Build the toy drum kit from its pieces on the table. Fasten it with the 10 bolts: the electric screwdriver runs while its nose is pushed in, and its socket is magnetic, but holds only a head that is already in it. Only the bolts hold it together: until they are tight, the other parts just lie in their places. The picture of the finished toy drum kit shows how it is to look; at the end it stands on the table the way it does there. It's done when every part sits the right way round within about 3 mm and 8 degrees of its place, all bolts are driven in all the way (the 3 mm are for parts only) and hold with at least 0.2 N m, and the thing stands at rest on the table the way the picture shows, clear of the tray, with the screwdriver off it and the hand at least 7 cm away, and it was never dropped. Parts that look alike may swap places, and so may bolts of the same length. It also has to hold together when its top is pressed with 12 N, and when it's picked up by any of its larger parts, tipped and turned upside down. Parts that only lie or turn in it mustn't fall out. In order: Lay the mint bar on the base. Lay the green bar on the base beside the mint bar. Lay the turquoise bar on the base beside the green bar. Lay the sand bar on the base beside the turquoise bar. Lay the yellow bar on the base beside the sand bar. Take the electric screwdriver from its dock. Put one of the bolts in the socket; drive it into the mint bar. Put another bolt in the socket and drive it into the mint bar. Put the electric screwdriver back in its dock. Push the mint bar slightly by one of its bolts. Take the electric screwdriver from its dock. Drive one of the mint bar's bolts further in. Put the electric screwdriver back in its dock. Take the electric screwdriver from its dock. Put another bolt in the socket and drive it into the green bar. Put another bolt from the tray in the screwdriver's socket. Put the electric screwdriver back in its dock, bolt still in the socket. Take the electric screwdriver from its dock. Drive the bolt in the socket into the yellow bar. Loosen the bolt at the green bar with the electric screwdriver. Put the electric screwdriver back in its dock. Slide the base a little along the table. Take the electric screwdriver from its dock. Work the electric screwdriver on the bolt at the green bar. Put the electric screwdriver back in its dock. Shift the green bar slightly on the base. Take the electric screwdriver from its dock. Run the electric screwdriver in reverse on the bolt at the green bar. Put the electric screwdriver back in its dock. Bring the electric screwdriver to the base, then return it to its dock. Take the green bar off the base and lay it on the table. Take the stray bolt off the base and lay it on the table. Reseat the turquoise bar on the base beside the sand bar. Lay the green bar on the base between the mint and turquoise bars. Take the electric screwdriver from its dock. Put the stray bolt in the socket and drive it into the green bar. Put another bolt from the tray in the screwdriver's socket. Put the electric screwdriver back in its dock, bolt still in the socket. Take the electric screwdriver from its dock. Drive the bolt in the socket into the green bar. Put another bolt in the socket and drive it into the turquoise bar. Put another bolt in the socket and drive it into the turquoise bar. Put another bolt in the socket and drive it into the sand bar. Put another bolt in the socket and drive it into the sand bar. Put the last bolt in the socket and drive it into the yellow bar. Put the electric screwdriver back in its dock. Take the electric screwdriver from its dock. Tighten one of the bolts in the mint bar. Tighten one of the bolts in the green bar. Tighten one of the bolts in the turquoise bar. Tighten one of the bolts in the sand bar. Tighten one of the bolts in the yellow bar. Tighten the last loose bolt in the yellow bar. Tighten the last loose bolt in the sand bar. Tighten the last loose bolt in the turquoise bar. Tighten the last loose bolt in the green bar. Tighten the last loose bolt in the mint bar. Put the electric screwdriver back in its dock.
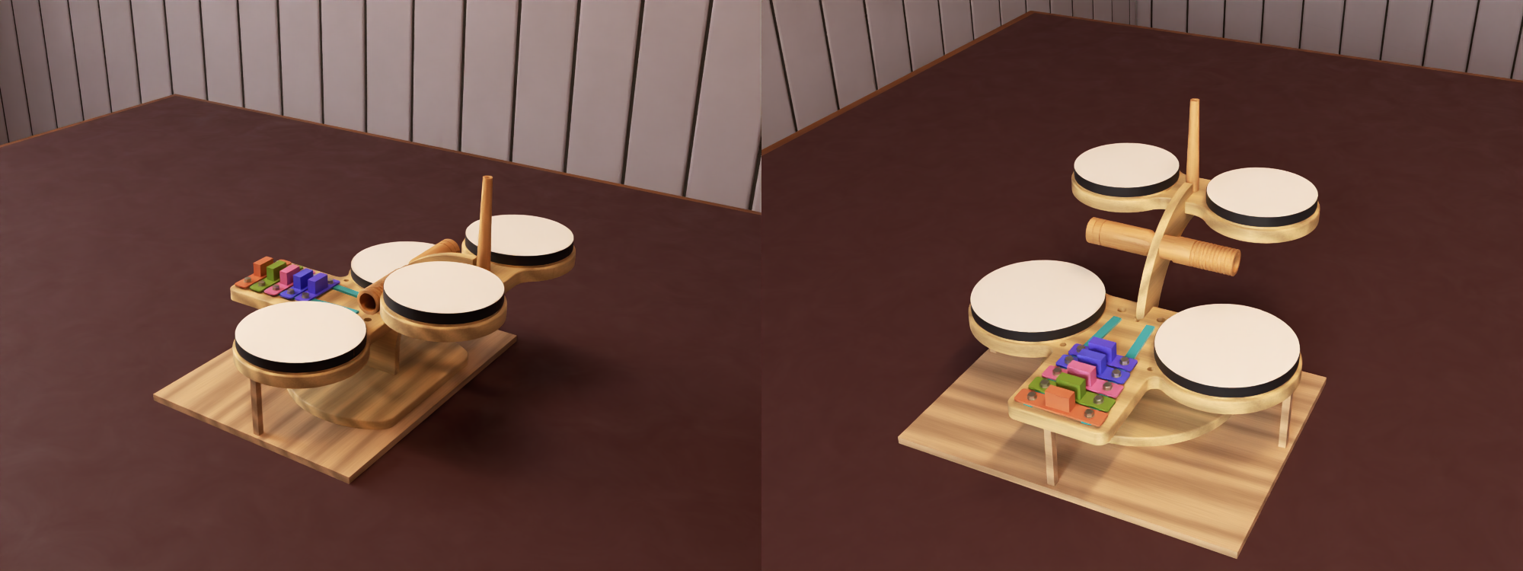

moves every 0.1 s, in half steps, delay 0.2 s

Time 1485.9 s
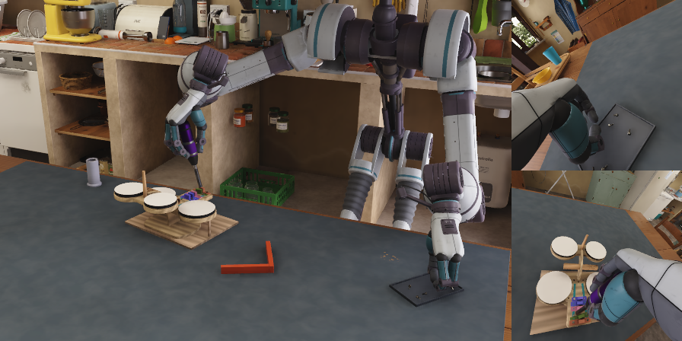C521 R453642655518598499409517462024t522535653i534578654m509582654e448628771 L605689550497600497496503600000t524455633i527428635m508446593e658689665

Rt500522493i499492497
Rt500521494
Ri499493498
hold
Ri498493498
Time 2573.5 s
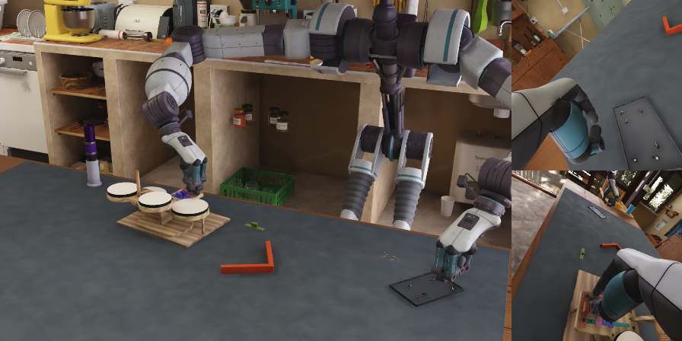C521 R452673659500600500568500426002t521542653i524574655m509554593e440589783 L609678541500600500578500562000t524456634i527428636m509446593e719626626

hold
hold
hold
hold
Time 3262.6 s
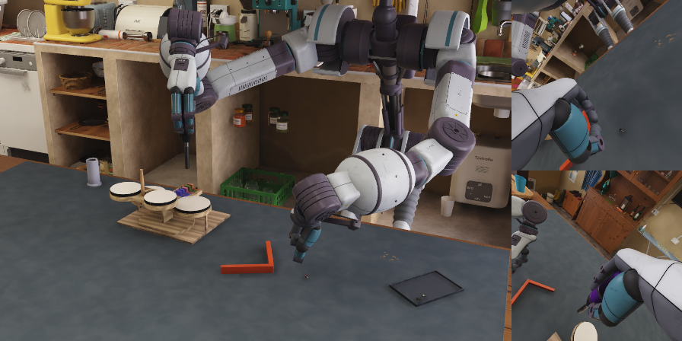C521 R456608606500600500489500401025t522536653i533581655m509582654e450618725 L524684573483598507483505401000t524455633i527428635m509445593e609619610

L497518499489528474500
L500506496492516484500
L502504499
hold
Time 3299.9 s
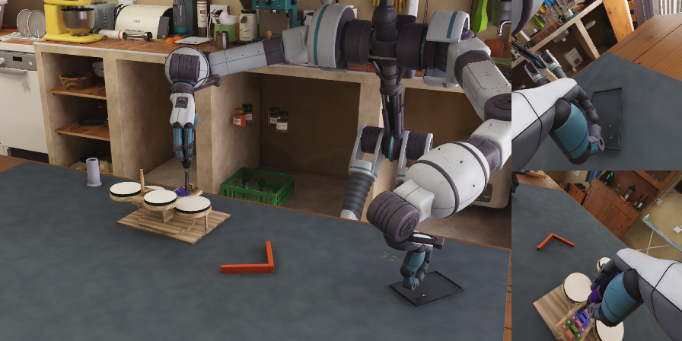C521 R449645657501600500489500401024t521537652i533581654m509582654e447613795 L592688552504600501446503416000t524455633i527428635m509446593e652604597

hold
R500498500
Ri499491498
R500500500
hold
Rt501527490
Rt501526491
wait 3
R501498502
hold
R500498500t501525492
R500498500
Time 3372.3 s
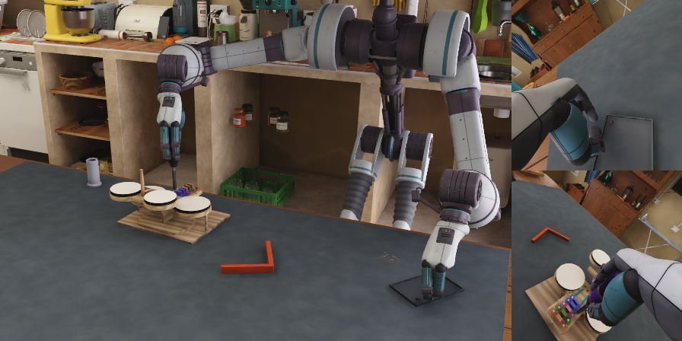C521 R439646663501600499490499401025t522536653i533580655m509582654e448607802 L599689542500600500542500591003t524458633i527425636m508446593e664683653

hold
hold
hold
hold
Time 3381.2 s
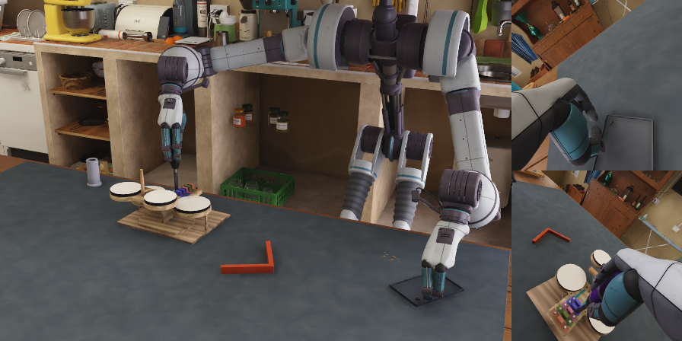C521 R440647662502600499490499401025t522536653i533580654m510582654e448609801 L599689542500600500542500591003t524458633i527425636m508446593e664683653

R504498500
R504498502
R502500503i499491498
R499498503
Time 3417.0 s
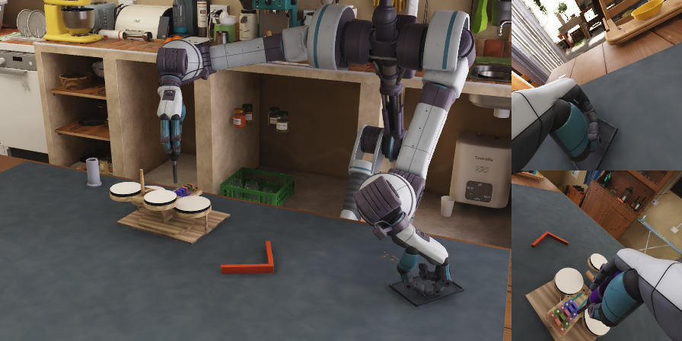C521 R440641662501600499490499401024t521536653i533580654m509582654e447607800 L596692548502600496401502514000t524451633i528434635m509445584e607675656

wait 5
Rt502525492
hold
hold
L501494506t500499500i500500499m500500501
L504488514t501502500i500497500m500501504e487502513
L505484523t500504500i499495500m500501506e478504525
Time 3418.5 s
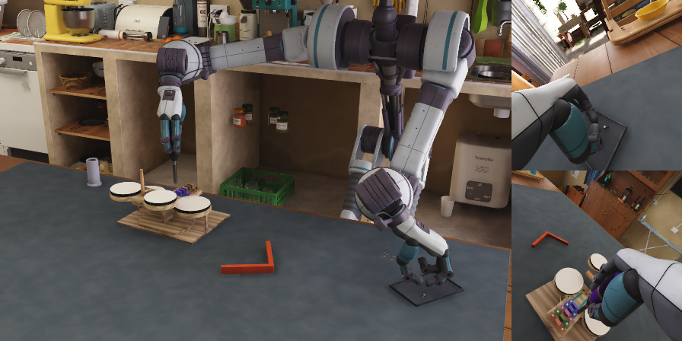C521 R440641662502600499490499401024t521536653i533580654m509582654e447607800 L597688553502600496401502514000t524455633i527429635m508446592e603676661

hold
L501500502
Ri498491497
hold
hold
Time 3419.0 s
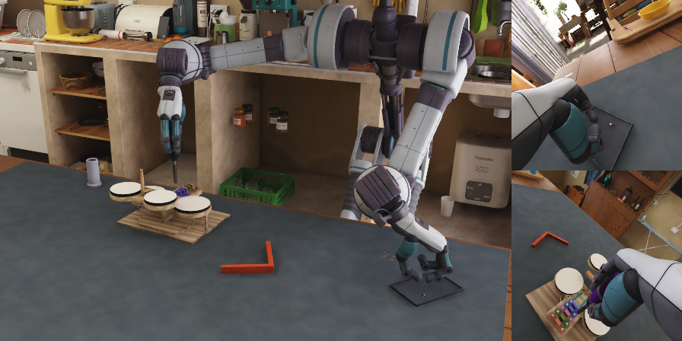C521 R440641662501600499490499401025t521536653i533580654m509582654e447607800 L597688555502600496401502514000t524455634i527428635m508446593e602676663

Rt502526492i499490497
Rt502526491m500484494
hold
hold
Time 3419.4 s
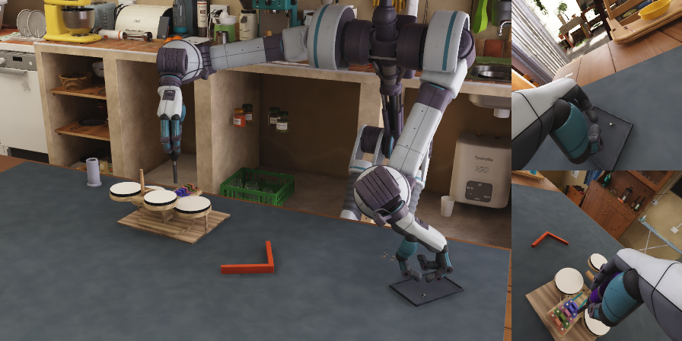C521 R440641662501600499490499401024t521536653i533580654m509582654e447607800 L597688555502600496401502514000t524455634i527428635m508446593e602676663

hold
hold
Rm499484494
Rt502525492
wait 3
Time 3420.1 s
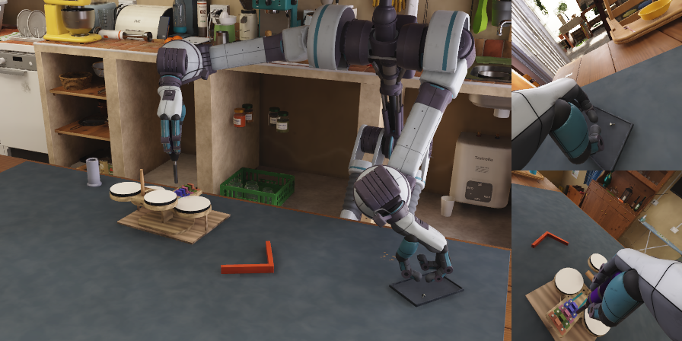C521 R440641662501600499490499401024t521536653i534580654m509582654e447607800 L597688555502600496401502514000t524455634i527428635m508446593e602676663

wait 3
L501502497
L499504491
L498510482500502500500e516498483
L496514474500504500500e530498472
Rt503525492 L498520473500504500500e531500471
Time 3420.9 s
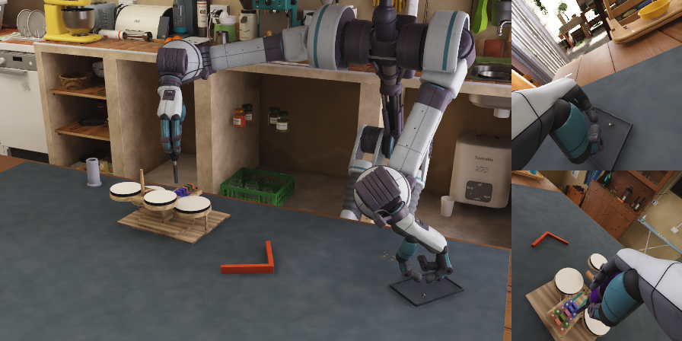C521 R440641662501600499490499401024t521536653i534580654m509582654e447607800 L597689554502600496401502514000t524455634i527428635m508446593e603676662

L498520478
L499520487500502500500e519502488
Rm499485494 L499516494e522504491
Rt501525492 L501514497
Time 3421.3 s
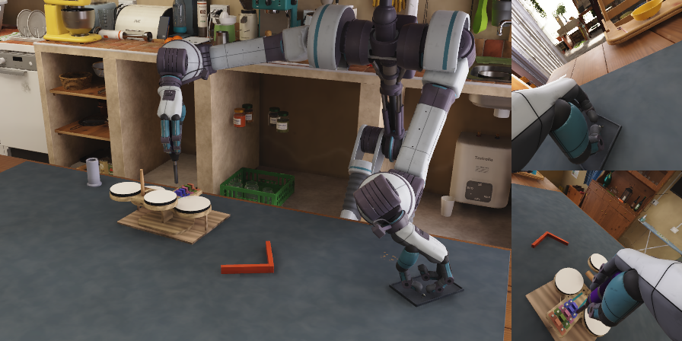C521 R440641662501600499490499401024t522536653i534580654m509582654e447607800 L597693549502600496401503516000t524455634i527428635m508446593e608676657

L500510500e512504497
L499504498
hold
Li500500501
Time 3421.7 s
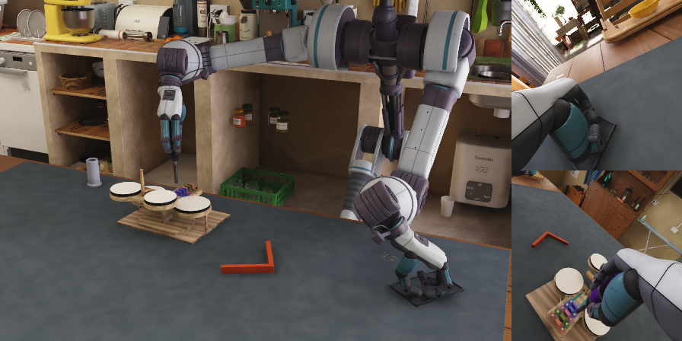C521 R440641662501600499490499401024t522536653i534580654m509582654e447607800 L596695548503600496401503516000t524455633i527428635m508446593e611676656

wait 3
L500504500
hold
Rt500525492 Lt500496500i500503501
Lt500495499i500505500
Lt500495500
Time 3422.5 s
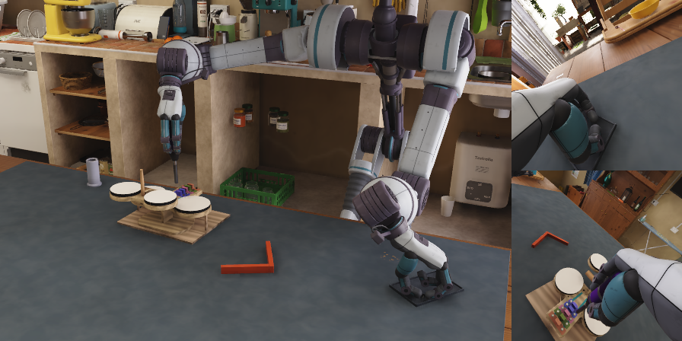C521 R440641662501600499490499401024t522536653i534580654m509582654e447607800 L596695548503600496401503516000t524453634i527430636m508446593e611676656

Ri498491497 Lt500500499i500501500
Lt500499499i500501499m500500498
Lm500500497
Lm500500496
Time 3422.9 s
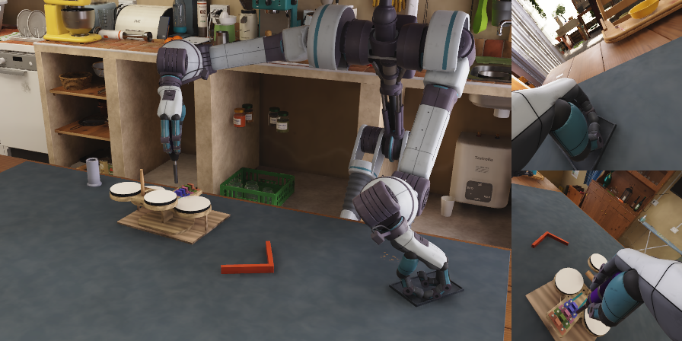C521 R440641662501600499490499401024t522536653i533580654m509582654e447607800 L596695548503600496401503516000t524451633i528433635m508446592e611677656

Rt501526491i498490497 Li500501500m500500497
Rm500484493 Lm500500497
hold
hold
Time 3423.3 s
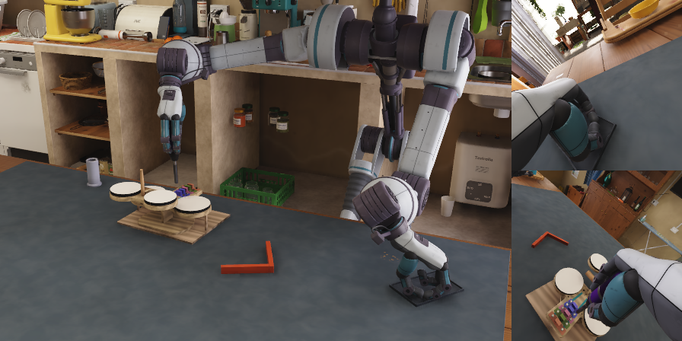C521 R440641662501600499490499401024t522536653i533580654m509582654e447607800 L596695548503600496401503516000t524450632i528433635m508446587e611676656

Rt501527491
hold
hold
hold
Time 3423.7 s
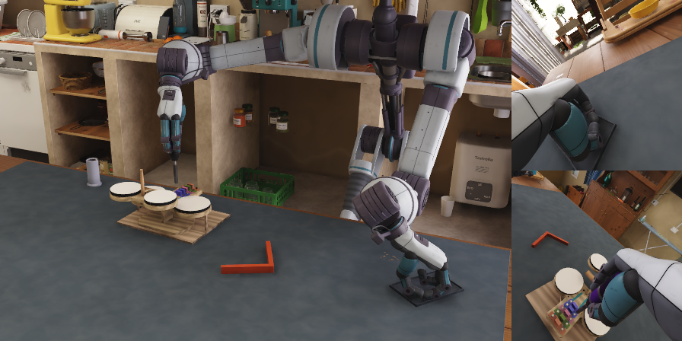C521 R440641662501600499490499401024t522536653i533580654m509582654e447607800 L596695548503600496401503516000t524450632i528433635m508446587e611676656

hold
L500500500i500501500
Ri499490497 Lm500500499
L502496499m500500498
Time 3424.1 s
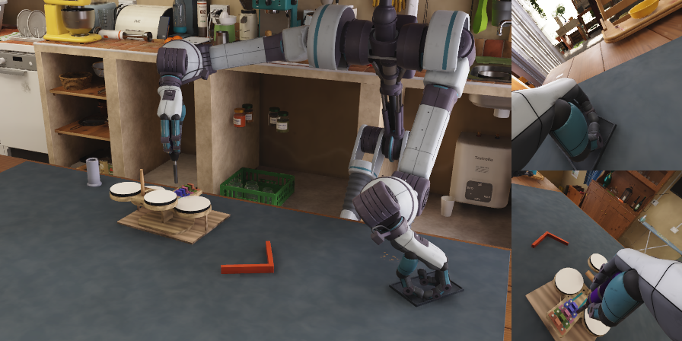C521 R440641662501600499490499401024t522536653i533580654m509582654e447607800 L596695548503600496401503516000t524450632i528433635m508446587e611676656

L502490499
Rt501526491 L502486499e491496501
L500488500t500499500
L500492500m500500499
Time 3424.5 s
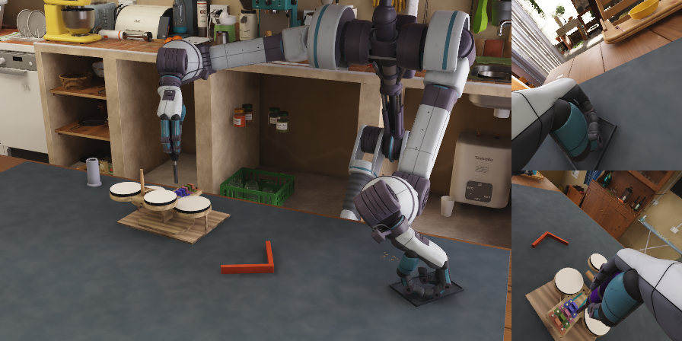C521 R440641662501600499490499401024t522536653i533580654m509582654e447607800 L597694548502600496401503517000t524450632i528434635m508446585e610676656

Li500501500
hold
hold
Lt500498499i500502499
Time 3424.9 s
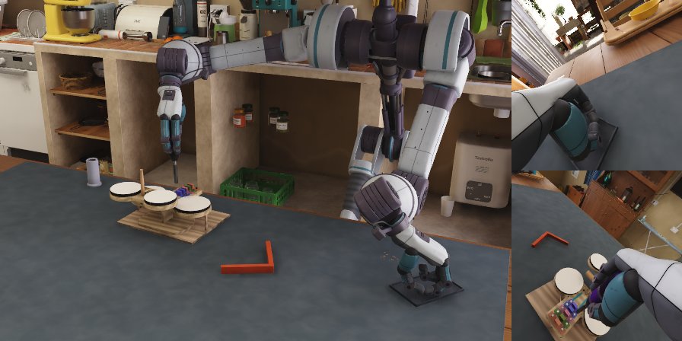C521 R440641662501600499490499401024t522536653i533580654m509582654e447607800 L597693548502600496401503517000t524450633i528434635m509446584e610676656

hold
Lt501498499
hold
hold
hold
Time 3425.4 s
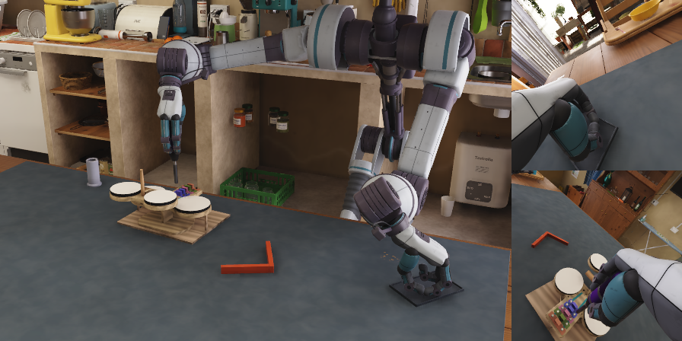C521 R440641662501600499490499401024t522536653i533580654m509582654e447607800 L597693548502600496401503517000t524450633i528434635m509446584e610676656

hold
L498498501500502500500
L497498502502504499500
L495496503502506499500
L492494503503510498500
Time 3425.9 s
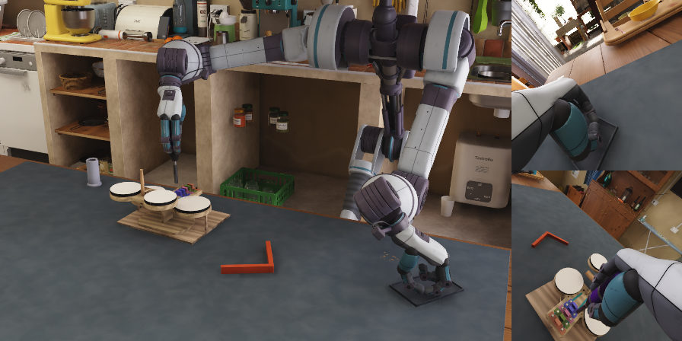C521 R440641662501600499490499401024t522536653i533580654m509582654e447607800 L596693548503600497402503518000t524450633i528434635m509446584e610676656

L489492505505512497500e495500503
L487492506508514497500
L485490507508518497500
L484486508507522496500
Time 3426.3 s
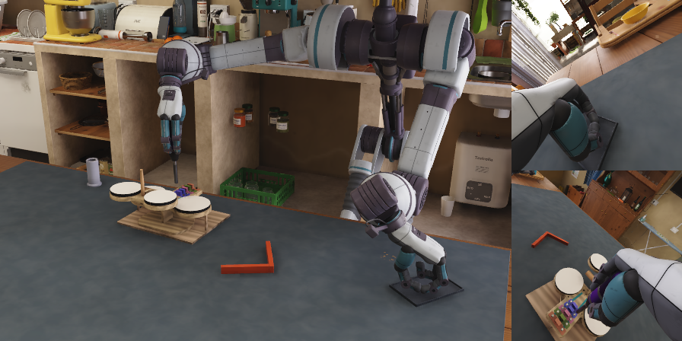C521 R440641662501600499490499401024t522536653i533580654m509582654e447607800 L594691549504600500404504526000t524450633i528434635m509446584e609676656

L480484510508524495500
L476482510510526494500e497498502
L474480511512528493500
L471480513511532491500
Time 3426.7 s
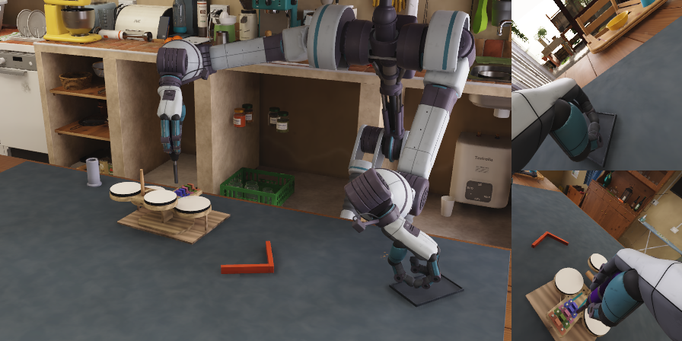C521 R440641662501600499490499401024t522536653i533580654m509582654e447607800 L589687551510599506411506545000t524450633i528434635m509446584e610676656

L471482513511534491500
L470482512513534490500
L468482513513534490500e511500491
L466482514510534489500
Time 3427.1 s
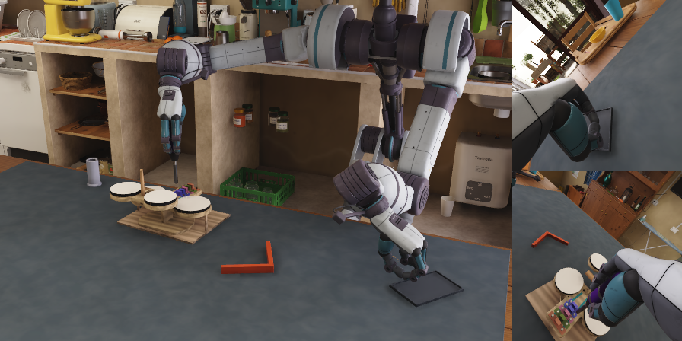C521 R440641662501600499490499401024t522536653i533580654m509582654e447607800 L584683554519597511425508566000t524450633i528434635m509446584e610676656

L467482516509534488500e515502491
L469480515509534488500
L469480515509534488500e519500488
L466480514506536487500
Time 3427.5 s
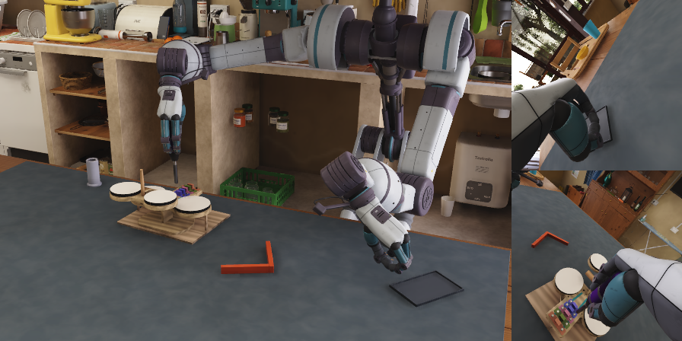C521 R440641662501600499490499401024t522536653i533580654m509582654e447607800 L578680557530595511442509581000t524450633i528434635m509446584e613676654

L468482513506536487500
L466484514506534487500
L467482516505534485500
L467480516502534485500
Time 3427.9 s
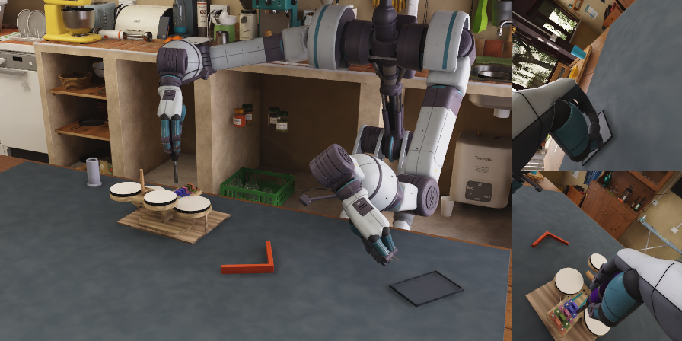C521 R440641662501600499490499401024t522536653i533580654m509582654e447607800 L571676560542591506466510593000t524450633i528434635m509446584e616676652

L467480516502534485500
L468480517500534486500
L469482519500534486500
L470482521498534485500
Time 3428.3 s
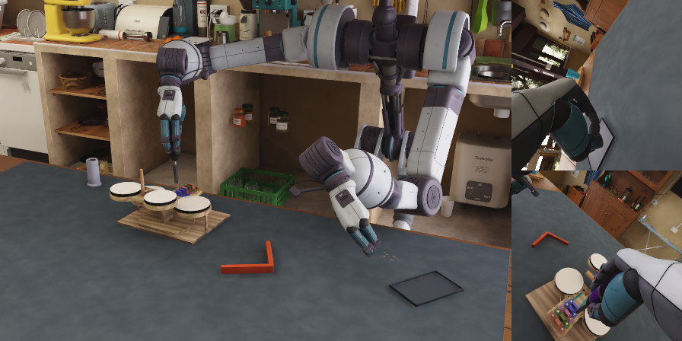C521 R440641662501600499490499401024t522536653i533580654m509582654e447607800 L565672563553585495491512599000t524450633i528434635m509446584e618676651

L469484519498534485500e522502493
L470486521496536486500
L470486521496536486500
L472488522495536484500
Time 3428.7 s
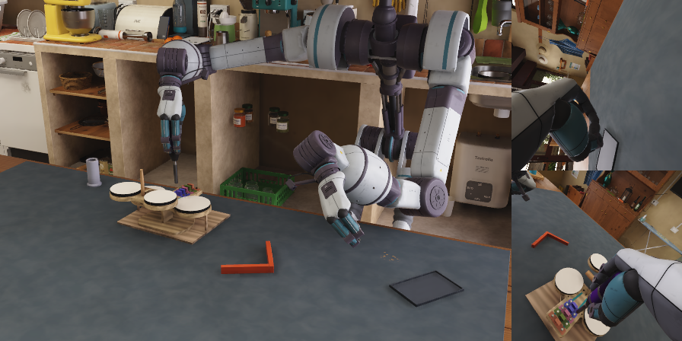C521 R440641662501600499490499401024t522536653i533580654m509582654e447607800 L558668566559578478518513597000t524450633i528434635m509446584e622677650

L470488521493536485500
L470492521493536488500
L472494520491534489500
R503496498 L474496519491534489500
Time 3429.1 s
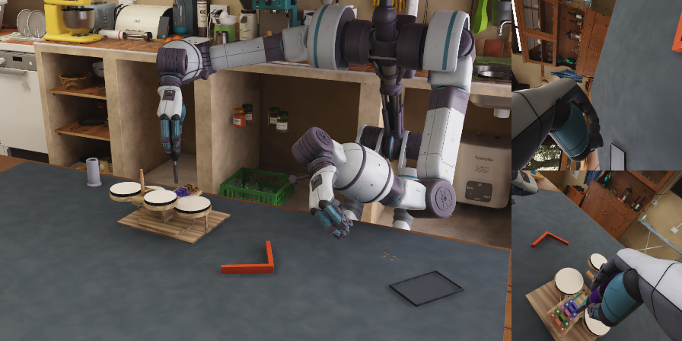C521 R440641662502600499490499401024t522536653i533580654m509582654e447607800 L552665570559570459545514588000t524450633i528434635m509446584e628679650

R509492492 L473496517491534489500e540502489
R520488483 L473496517489534490500
R537482468 L474498519488536491500
R554474450 L475502520488536491500
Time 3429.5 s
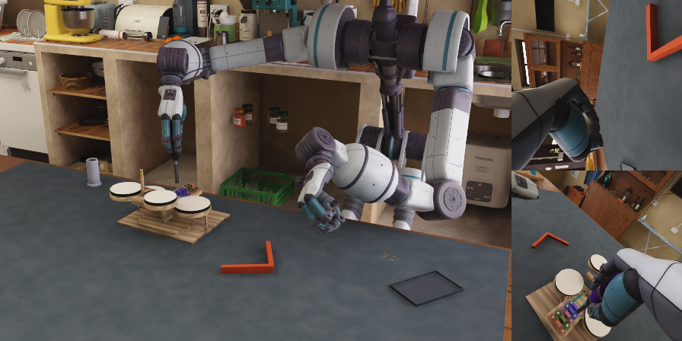C521 R442640660501600499490499401024t522536653i533580654m509582654e447609798 L546664573552561440566516573000t524450633i528434635m509446584e635679648

R571466437 L477502519486536492500e545508505
R579462427 L477504519487534494500
R582464423 L477504519485534495500t500498499
R580464424 L477504516485536495500
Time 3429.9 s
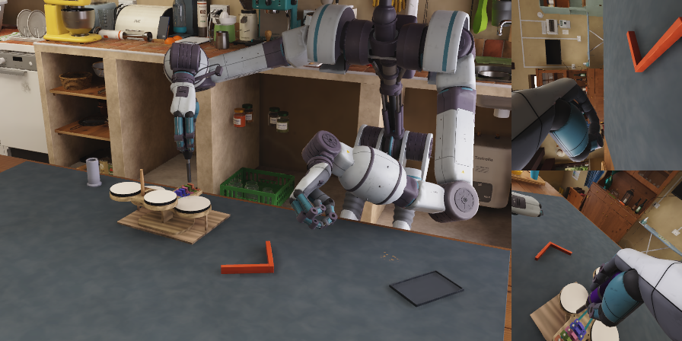C521 R455634648502600499489499401024t522536653i533580654m509582654e446620781 L539663577538552423583517553000t524450633i528434635m509446584e644681649

R581466429 L479504515486536497500i500501500
R582466430 L478502514485536498500
R583466429498500501500 L478502514486536500500
R582464428 L478504514486536500500
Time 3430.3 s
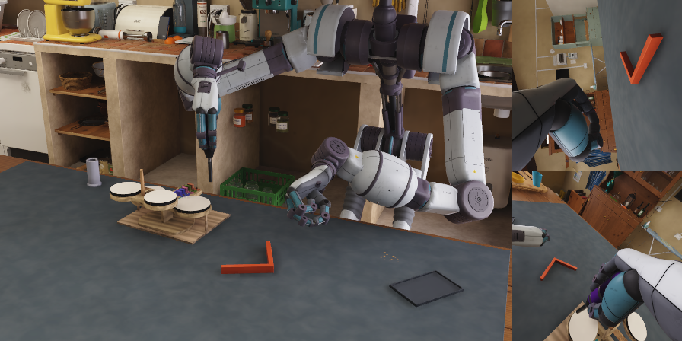C521 R474627631501600499489499401024t522536653i533580654m509582654e448628757 L533664580516540410595518525000t524450633i528434635m509446584e655679646

R581464429 L480504513484536501500
R576466429 L481504512485536502500
R574470430499500503500 L481502512485536502500
R574474430 L480500510486534504500
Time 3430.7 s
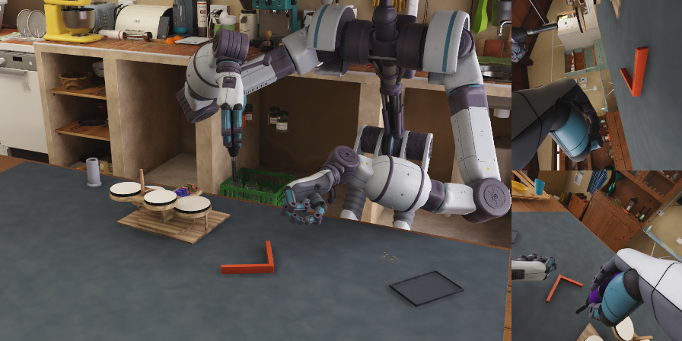C521 R490620616501600499489499401024t522536653i533580654m509582654e452629732 L527664583493530405598520499000t524450633i528434635m509446584e666676643

R575480427 L483502511488532503500
R577486426 L486502508488528503500e537476480
R576494429 L487500506490526504500
R570502438 L486500504490522504500
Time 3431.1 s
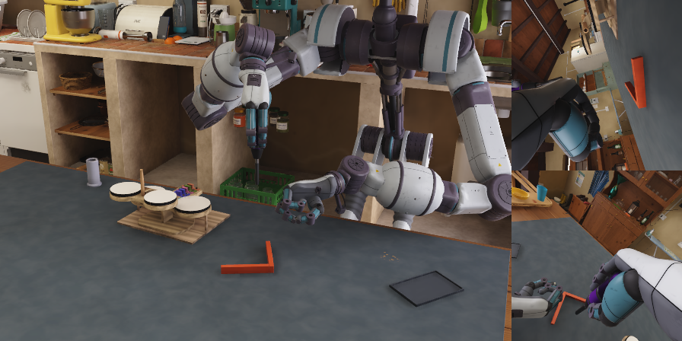C521 R506617600500600499489499401024t522536653i533580654m509582654e460628711 L523664586473520406595520476000t524450633i528434635m509446584e674672640

R558514450 L488500500492518503500
R545524463 L491502501494516501500
R531532474 L494498501495514503500
R518532484e510512496 L495500503497510502500
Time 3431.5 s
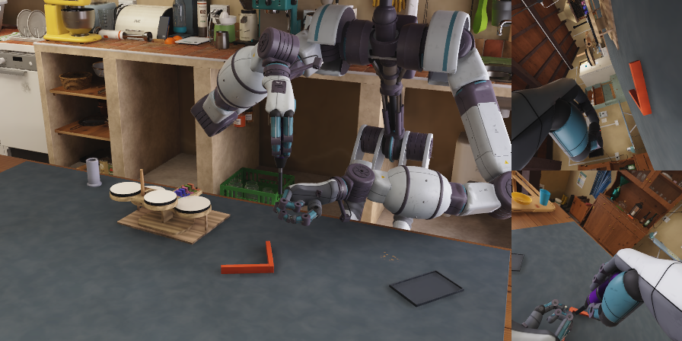C521 R517620591500600499489499401024t522536653i533580654m509582654e468629698 L520664586462515409591520465000t524450633i528434635m509446584e677669638

R511526491 L497500502498506501500
R505512497 L497498502498504501500
R503504498
R502498499
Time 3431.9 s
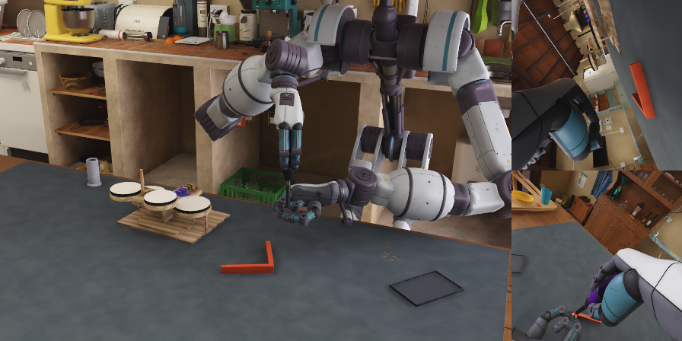C521 R520626588500600498489498401024t522536653i533580654m509582654e470631698 L519664587457513411589520460000t524450633i528434635m509446584e678669638

Rt501527491
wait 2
Ri498491498
Rt501526491
hold
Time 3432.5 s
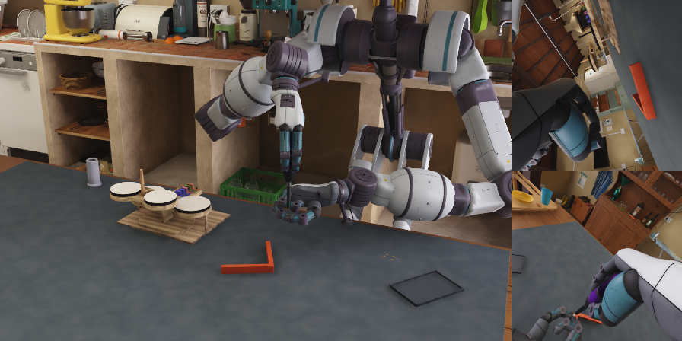C521 R520626588500600498489498401024t522536653i533580654m509582654e470631698 L519664587456513411589520459000t524450633i528434635m509446584e678669638

hold
hold
Rt501525491
Rt501525492i498492497m500485493
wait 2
Rt501526492i499491498
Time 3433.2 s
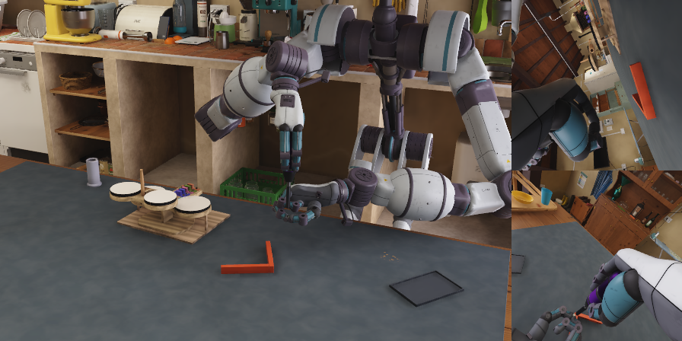C521 R520626588500600498489498401025t522536653i533580654m510582654e470631698 L519664587456513411589520459000t524450633i528434635m509446584e679669638

R500500500t501528490i499490497m499483493
R500508500
R499516498 Lt501497499
R499524498m499484493
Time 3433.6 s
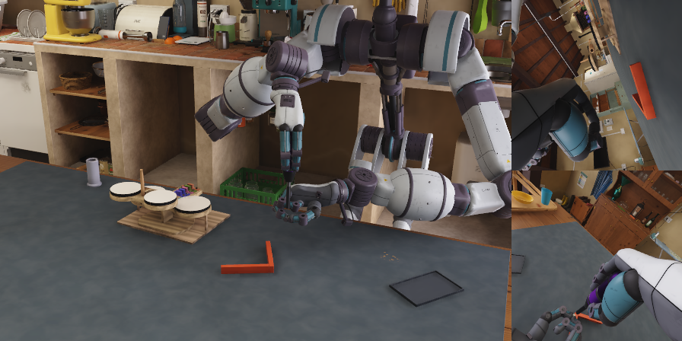C521 R520626588500600498489498401024t521536653i534579654m510582653e470632698 L519664587456513411589520459000t524450633i528434635m509446584e679669638

R502526499i498491498
R502522499t502527491
R502512499 L500498500
R500508500
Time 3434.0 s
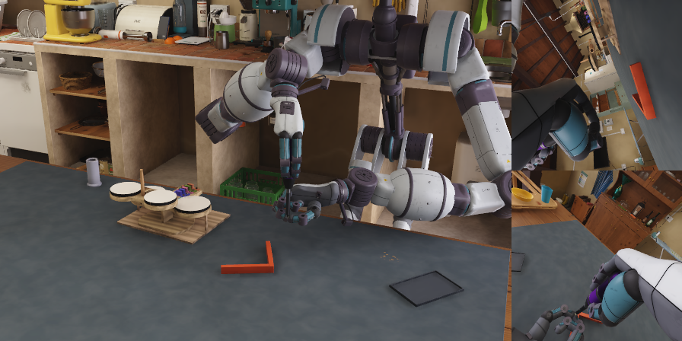C521 R520631588500600498489498401024t521536653i534580654m510582653e470635700 L519664587456513411589520459000t524450633i528434635m509446584e679669638

R500508500
R500508500t501526491
Ri498491497 Lt499497498
R503506501m499484494
